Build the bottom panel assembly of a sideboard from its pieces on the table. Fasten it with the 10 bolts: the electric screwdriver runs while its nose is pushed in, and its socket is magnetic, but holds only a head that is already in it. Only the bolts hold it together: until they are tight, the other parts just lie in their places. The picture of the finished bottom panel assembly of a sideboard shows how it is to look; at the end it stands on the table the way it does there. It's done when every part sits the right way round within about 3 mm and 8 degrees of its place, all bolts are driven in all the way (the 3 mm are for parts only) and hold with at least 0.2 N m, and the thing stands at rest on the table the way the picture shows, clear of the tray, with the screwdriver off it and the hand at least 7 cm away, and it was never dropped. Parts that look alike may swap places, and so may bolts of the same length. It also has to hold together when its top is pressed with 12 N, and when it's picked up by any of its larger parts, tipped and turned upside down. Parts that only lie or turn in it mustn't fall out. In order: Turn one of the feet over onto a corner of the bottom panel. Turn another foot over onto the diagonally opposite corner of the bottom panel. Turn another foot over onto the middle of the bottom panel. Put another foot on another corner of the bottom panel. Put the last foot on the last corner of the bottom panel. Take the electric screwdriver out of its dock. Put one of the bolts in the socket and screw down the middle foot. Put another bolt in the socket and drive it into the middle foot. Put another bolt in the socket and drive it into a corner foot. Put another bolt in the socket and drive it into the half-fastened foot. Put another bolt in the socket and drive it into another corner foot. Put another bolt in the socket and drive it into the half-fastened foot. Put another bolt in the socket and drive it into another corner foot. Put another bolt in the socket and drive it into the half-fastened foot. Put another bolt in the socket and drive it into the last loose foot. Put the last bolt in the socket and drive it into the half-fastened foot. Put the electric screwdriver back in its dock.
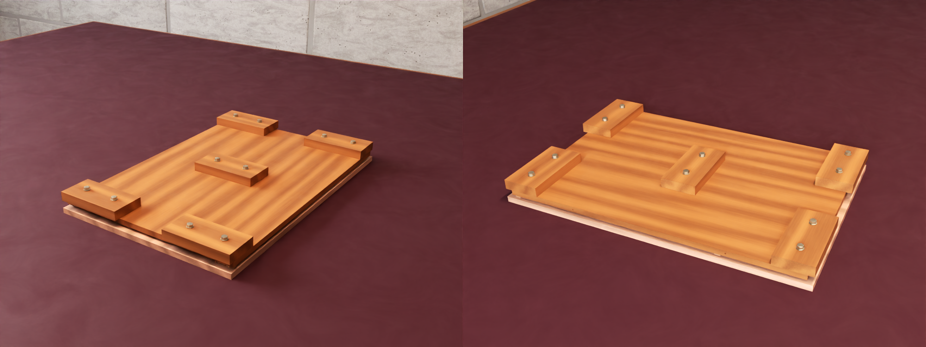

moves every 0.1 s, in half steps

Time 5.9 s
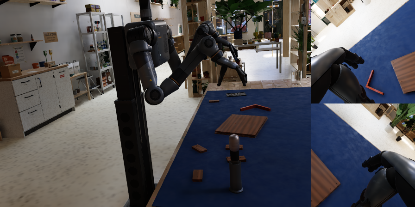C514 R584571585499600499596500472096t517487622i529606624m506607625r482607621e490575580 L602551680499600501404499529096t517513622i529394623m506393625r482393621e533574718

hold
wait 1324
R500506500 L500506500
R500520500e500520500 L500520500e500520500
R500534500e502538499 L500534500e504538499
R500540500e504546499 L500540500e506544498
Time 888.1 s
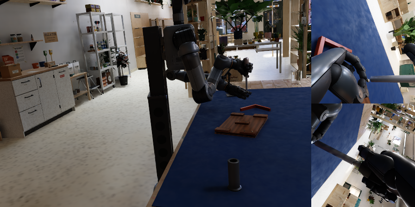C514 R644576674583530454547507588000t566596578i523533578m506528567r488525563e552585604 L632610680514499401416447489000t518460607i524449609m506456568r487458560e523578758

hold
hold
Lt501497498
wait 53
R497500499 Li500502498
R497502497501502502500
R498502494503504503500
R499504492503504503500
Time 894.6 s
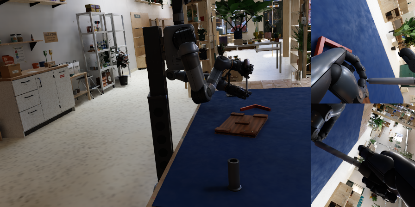C514 R644578672581532451550506586000t566596578i523533578m506528567r488525563e550586604 L632610680514499401416447489000t518460607i524448608m506456568r487458560e523578758

R500502500501502502500
R497500499501506502500e506500504
R495500498501514502500e510500509
R493500498500514500500 Li500503499
R495500498500510500500
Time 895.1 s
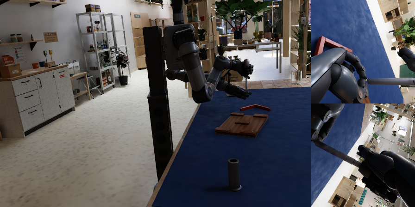C514 R643578671577533445557506582000t566596578i523533578m506528567r488525563e551585606 L632610680514499401416447489000t517460607i524448609m506456568r487458560e523577758

R497500499500502500500
R502500499500492500500 Lt501497499
R505500502500482500500
R507498506500478500500
R505498509502478499500
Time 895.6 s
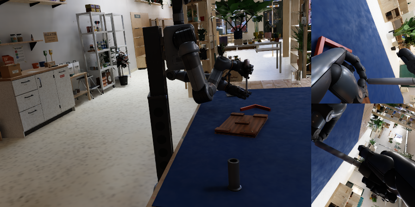C514 R644578673583532454547506588000t566596578i523532578m506528567r488525563e552585602 L632610680514499401416447489000t517459607i524449609m506456568r487458560e523578758

R503500507502482499500
R501500504
R499498503500500500500
R496498501501508502500
R495500498501510502500
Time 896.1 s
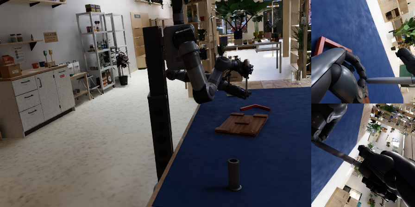C514 R644578673584532456545506589000t566596578i523532578m506528567r488525563e552584600 L632610680514499401416447489000t517459607i524449609m506456568r487458560e523577758

R495500498501510502500
R497500497501510502500
R499498498
hold
R500496500
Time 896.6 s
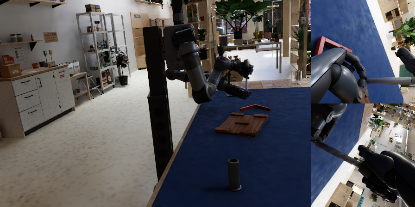C514 R644579673581532452549506587000t566596578i523532578m506528567r488525563e552585603 L632610680514499401416447489000t517459607i524449609m506456568r487458560e523577758

R499494498
hold
hold
R500496500
hold
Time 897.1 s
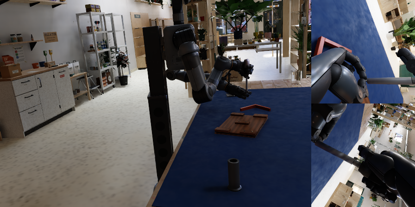C514 R644578672581532452549506587000t566596578i523532578m506528567r488525563e552585603 L633610680514498401416447489000t517460607i524449609m506456568r487458560e523578758

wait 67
Li500503498
hold
hold
hold
hold
hold
hold
hold
hold
hold
hold
hold
hold
hold
hold
hold
hold
hold
hold
hold
hold
hold
hold
hold
hold
hold
hold
hold
hold
hold
hold
hold
hold
hold
hold
hold
hold
hold
hold
hold
hold
hold
hold
hold
hold
hold
hold
hold
hold
Lt501499499i500502499
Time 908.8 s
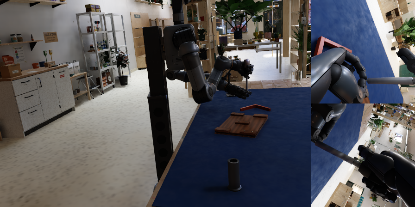C514 R644578672581532452549506587000t566596578i523532578m506528567r488525563e552585603 L633610680514498401416447489000t517460607i524449609m506456568r487458560e523578758

Lt500499500i500501500
Lt500501500i500499500
Lt500502500i500498500
Lt500503500i500497500
Lt500503500i500497500
Lt500507500i501492500m500500502r500501502
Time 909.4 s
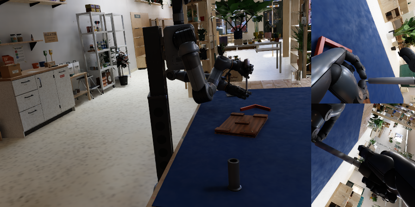C514 R644578672581533452549506587000t566596578i523532578m506528567r488525563e552585603 L632610680514499401416447489000t517463608i525446609m506456568r487458560e523578758

Lm500500505r500501504
Lm500500505r500501505
Lm500500504r500500504
R498500501500502500500 Lm500500503r500500503
hold
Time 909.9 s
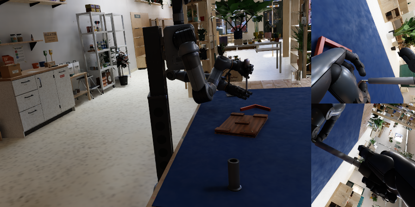C514 R644578672581532451550506587000t566596578i523532578m506528567r488525563e552585603 L632610680514499401416447489005t517469608i525439609m506456574r487459566e523578758

hold
R500498500
hold
hold
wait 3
R500494500
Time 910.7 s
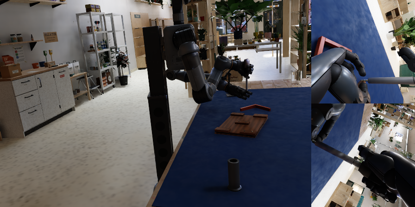C514 R644578672581532451550506586000t566596578i523532578m506528567r488525563e552585603 L632610680514499401416447489005t517469608i525439609m506456575r487459566e523578758

R499488498 L499502503
R499478498 L498502507
R499476492 L499502520502500499500t500495500i500505500
R504484481 L497504542507500502500t501495498i500505497m500500499
R511498466 L498506563514500503500t502487494i499512493m500500497r500500497
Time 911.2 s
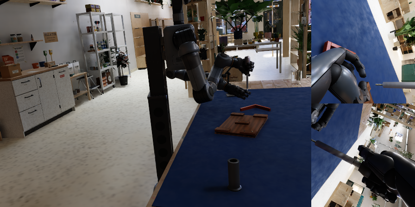C514 R645574669581532451550506586000t566596578i523532578m506528567r488525563e552585603 L632611687514502401416447487000t518465607i525443608m506456574r487459566e523575761

R516510451 L501504577520500503500t503480489i499517488
R520524435500502500500 L503504587527502505500t503482490i499515490m500500497r500500497
R526536424498502501500 L504508595533502507500t502487494i499512494m500500497r500500497
R528544416498502501500e479482435 L506512599535500508500t499505503i500496504m500500503r500500503
R527548413 L506510599537500507500t499505503
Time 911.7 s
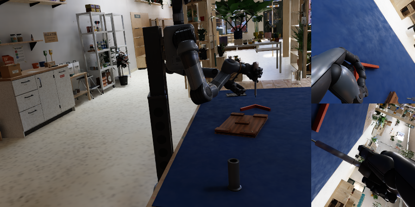C514 R651582650580532450551507586000t566596578i523532578m506528567r488525563e548582589 L633614711512530406419448473000t517460606i524447607m506456572r487460564e521568772

R522552417498502501500 L505512597536502505500
R517552427 L504514595536502505500
R512552442 L506514594537500507500
R508554459500502500500 L508514593537500507500
R503548473 L510512593539500507500
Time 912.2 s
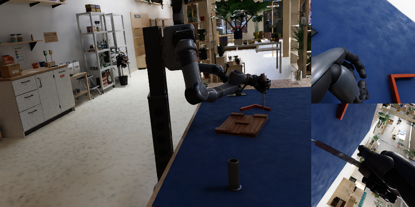C514 R655597634580531448553508585000t566596578i523532578m506528567r488525563e541578580 L634619737508561421422455456000t517463607i525444609m506456575r487459566e522560780

R500536489500500500500 L510510595539502507500
R499524496 L507510596537502507500
R498512501 L504512595537500507500
L503514593537500507500
R499500503 L508514593537500507500
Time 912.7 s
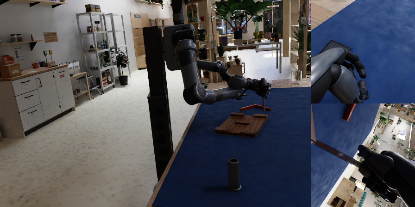C514 R655601633580531448552508585000t566596578i523532578m506528567r488525563e539579581 L635623764502585447425467443000t517463607i525444609m506456575r487459566e526554786

R501500502 L512514592537502507500
L510514593539502507500
L508514593539500507500e521488511
L509514591536500505500
L508516589534500506500
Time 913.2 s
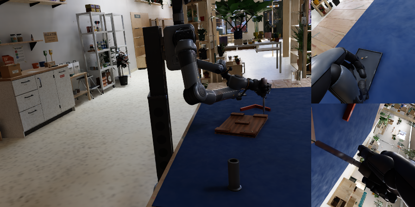C514 R655601634580531448552508585000t566596578i523532578m506528567r488525563e539579581 L637627790496598478426483435000t517463607i525444609m506456575r487459566e532551789

L507522581532500505500
L506524566527502505500
L505526547520502503500
L504522528513500501500
L502518512
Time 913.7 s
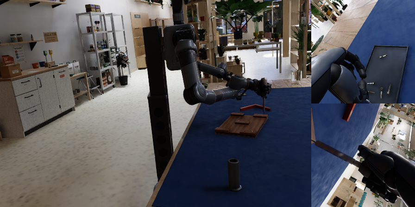C514 R655602634580531448552508585000t566596578i523532578m506528567r488525563e539579581 L639634804492600497426492433000t517463607i525444609m506456575r487459566e537553788

L499510503503500501500
hold
L500500500502500499500
hold
hold
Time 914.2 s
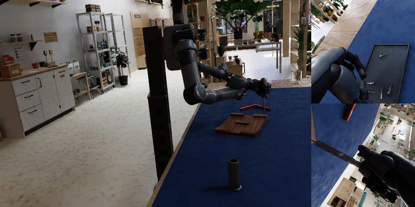C514 R655602634580531448552508585000t566596578i523532578m506528567r488525563e539579581 L639635804492600499426493433000t517463607i525444609m506456575r487459566e538554787

hold
hold
hold
hold
hold
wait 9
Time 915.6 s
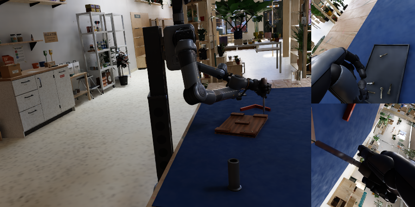C514 R655602634580531448552508585000t566596578i523532578m506528567r488525563e539579581 L639635804492600498426493433000t517463607i525444609m506456575r487459566e538554787

hold
hold
hold
hold
hold
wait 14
